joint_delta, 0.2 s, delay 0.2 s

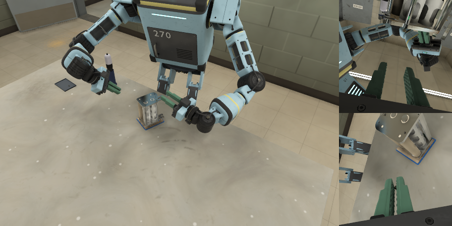R joints 76 34 -52 88 -77 102 -48, 449 -144 178, -45 49 -74, 89 24 -38, 6. L joints 55 37 -50 83 -26 75 82, 433 94 199, -26 -94 22, 96 -27 -4, 30. Torso joints 452. Base. Camera 1203 392 853, -69 -25 -67, -35 94 0

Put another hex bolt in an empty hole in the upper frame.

R514397501401505492339494 B500500500
